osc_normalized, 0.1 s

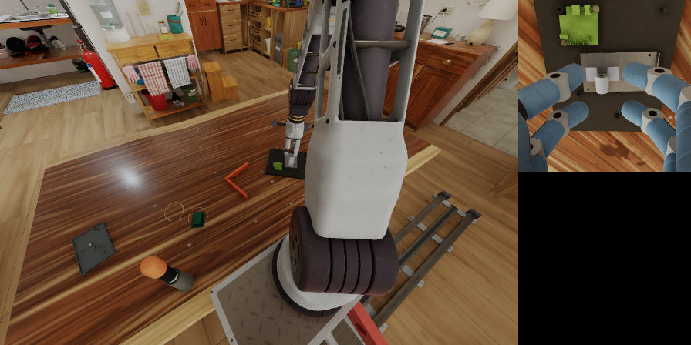R 667 -280 854, 0 1 -100, 74 -67 -1, 30, tips 18 -23 146, 18 23 146, -18 23 147, -18 -23 147. Base. Head -34 50. Camera 280 147 1366, 53 -36 -77, -56 -83 0

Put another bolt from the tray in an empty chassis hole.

[0.003, -0.001, -0.039, 0.000, 0.000, 0.000, 0.52, 0.000, 0.000, 0.000, 0.000, 0.000, 0.000, 0.000, 0.000, 0.000, 0.000, 0.000, 0.000, 0.000, 0.000, 0.000, 0.000, 0.000]
